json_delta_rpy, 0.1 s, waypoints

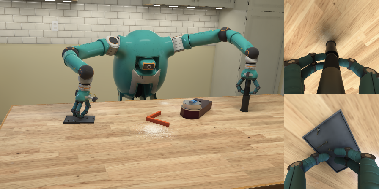R 551 -461 12, -4 -13 -99, 77 -64 5, 10, tips 0 -14 129, 12 13 130, -12 13 130. L 579 480 105, 7 -4 -100, 76 65 3, 24, tips 0 22 130, 12 -20 131, -12 -18 131. Base. Camera 1915 -524 527, -92 26 -28, 26 97 4

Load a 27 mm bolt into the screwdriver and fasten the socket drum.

{"right": {"position": {"x": 0.4, "y": 0.2, "z": 0.5}, "thumb": {"thumb_x": 0.0, "thumb_y": -0.2, "thumb_z": 0.1}, "index": {"index_x": 0.0, "index_y": -0.4, "index_z": -0.4}, "middle": {"middle_x": 0.0, "middle_y": 0.5, "middle_z": 0.0}}, "left": {"position": {"x": 0.2, "y": 0.7, "z": -0.7}, "rotation": {"roll": 0.0, "pitch": -0.1, "yaw": 0.0}, "grip": 0.05, "thumb": {"thumb_x": 0.0, "thumb_y": -15.3, "thumb_z": -8.2}, "index": {"index_x": 0.0, "index_y": 15.6, "index_z": -7.1}, "middle": {"middle_x": 0.0, "middle_y": 14.1, "middle_z": -6.8}}, "base": {"forward": 0.0, "left": -0.5, "turn_left": 0.0}}
